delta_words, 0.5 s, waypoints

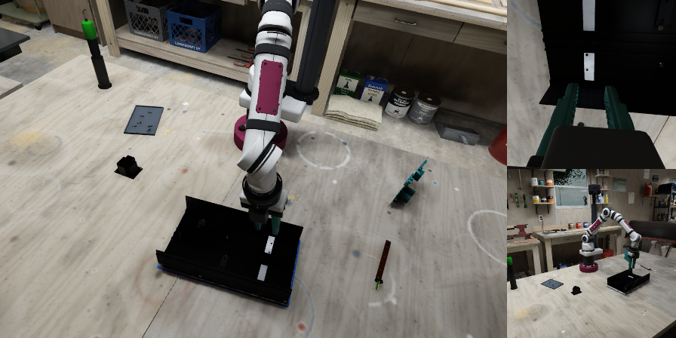R 77 573 383, 17 98 14, -93 11 34, 28. Camera 1432, 6 72 69, 100 -8 0

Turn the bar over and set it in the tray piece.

R right 182 down 34 near 63 tipnear 8 cw 8 tipright 7
